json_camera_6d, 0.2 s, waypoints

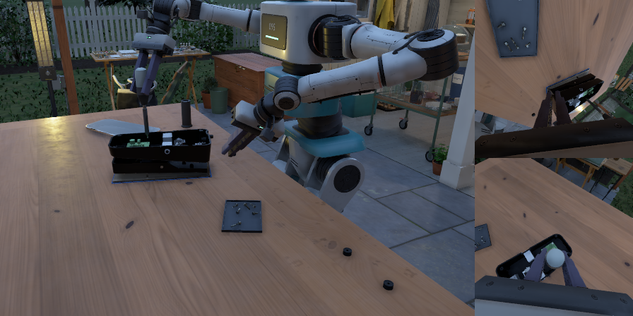R -288 -204 1185, -27 96 -5, -83 -21 52, 37. L -23 -21 1079, -53 48 70, -85 -32 -42, 9. Base. Camera 1282, 0 -92 -38
{"right": {"position": [-0.288, -0.204, 1.185], "rotation": [-0.492, -0.183, -0.851, -0.827, -0.209, 0.522], "gripper": 0.037}, "left": {"position": [-0.023, -0.021, 1.079], "rotation": [-0.026, 0.816, -0.577, -0.850, -0.322, -0.417], "gripper": 0.009}, "base": [0.000, 0.000, 0.000]}

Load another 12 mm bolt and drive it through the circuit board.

{"right": {"position": [-0.288, -0.195, 1.188], "rotation": [-0.491, -0.183, -0.852, -0.826, -0.212, 0.522], "gripper": 0.027}, "left": {"position": [-0.013, -0.005, 1.070], "rotation": [-0.154, 0.707, -0.690, -0.901, -0.387, -0.196], "gripper": 0.010}, "base": [0.000, 0.000, 0.000]}
